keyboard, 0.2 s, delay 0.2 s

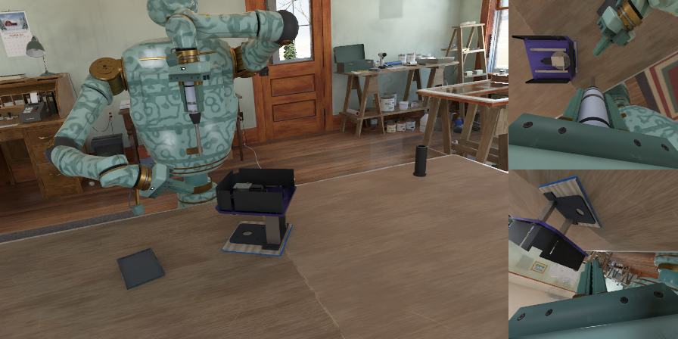R -221 378 928, 74 50 45, -67 58 46, 2. L -184 162 996, -2 100 -1, -87 -1 49, 36. Base. Camera 537, -3 34 94, 100 9 0

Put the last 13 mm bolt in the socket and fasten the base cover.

R> d9 r9 w20 i13 e4 j1 x2 L> x9
